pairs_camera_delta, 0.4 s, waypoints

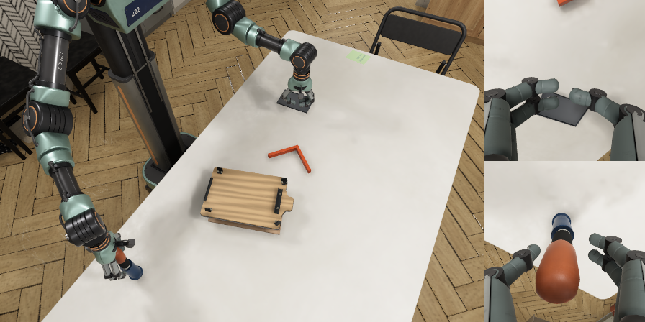R -367 300 960, 5 59 80, 14 79 -60, 62, tips 0 -40 145, 12 39 147, -12 39 146. L 222 -228 1282, 5 55 83, -99 -7 11, 11, tips 0 15 130, 12 -14 131, -12 -13 131. Base. Camera 1088, -5 -56 -83

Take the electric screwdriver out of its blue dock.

R: position x=-5 y=-51 z=-76 rotation rx=+0.1 ry=+0.1 rz=+0.0 grip=-1 thumb thumb_x=+0 thumb_y=+0 thumb_z=+0 index index_x=+0 index_y=+1 index_z=+0 middle middle_x=+0 middle_y=+0 middle_z=+0 | L: position x=+0 y=+0 z=+0 grip=-1 thumb thumb_x=+0 thumb_y=-1 thumb_z=-1 index index_x=+0 index_y=-1 index_z=+1 middle middle_x=+0 middle_y=+0 middle_z=-1 | base forward=+0 left=+0 turn_left=+0.0
